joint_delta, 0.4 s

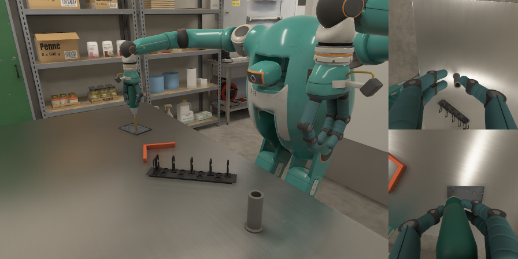R joints 61 84 -53 83 -89 85 -96, 472 -490 916, 0 -1 -100, 35 -94 1, 26, tips 0 -22 145, 12 21 146, -12 21 146. L joints 69 93 -47 100 -79 97 26, 425 433 1041, 0 0 -100, 100 0 0, 22, tips 0 20 145, 12 -19 147, -12 -18 146. Torso joints 473. Base. Camera 883 732 1259, -48 -80 -36, -85 52 -2

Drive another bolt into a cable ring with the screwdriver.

R507483497483492502499485t500525488i500480493m500480493 L499500500500500500500501t500499500i500500500m500500500 B500500500
